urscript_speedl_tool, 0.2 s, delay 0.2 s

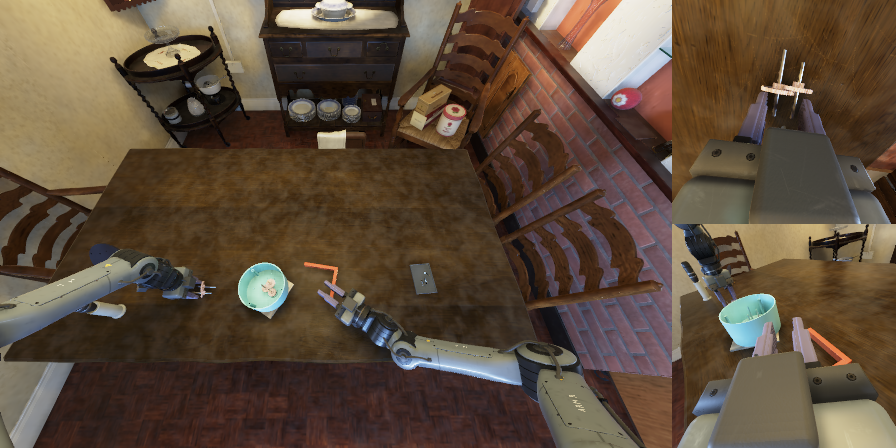R -35 731 154, -81 9 57, 57 0 82, 24. L -519 839 176, 0 100 0, 5 0 -100, 42. Base. Head 0 62. Camera 866, 0 88 47, 100 0 0

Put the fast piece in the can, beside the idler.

speedl(in_tool([0.000, 0.000, 0.000, 0.00, 0.00, 0.00]), a=5) # right
rq_move(189) # right
speedl(in_tool([0.000, 0.000, 0.000, 0.00, 0.00, 0.00]), a=5) # left
rq_move(255) # left
set_base([0.000, 0.000, 0.00])
set_head([0.00, 0.00])
